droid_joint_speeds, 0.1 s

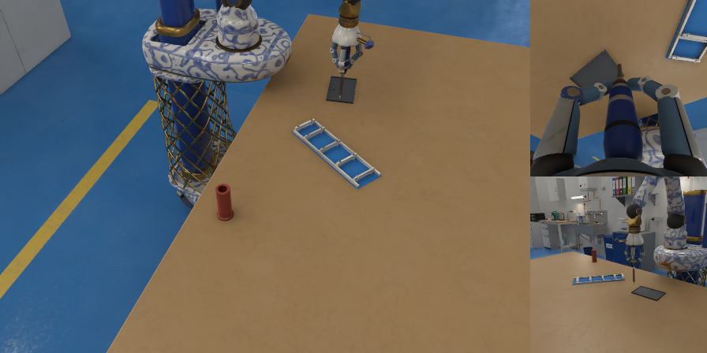R joints -12 21 -18 123 10 38 136, 432 -20 156, -1 0 -100, -85 -52 0, 20, tips 0 -17 146, 21 10 146, -10 9 145. Torso joints 540. Base. Camera 664 -1434 1056, -24 67 -71, 94 33 -1

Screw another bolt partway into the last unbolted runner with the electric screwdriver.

[-0.02, -0.01, 0.00, 0.01, -0.01, -0.01, 0.02, 0.87, 0.000, 0.000, 0.000, 0.000, 0.000, 0.000, 0.000, 0.000, 0.000, 0.000, -0.009, -0.192, 0.00]
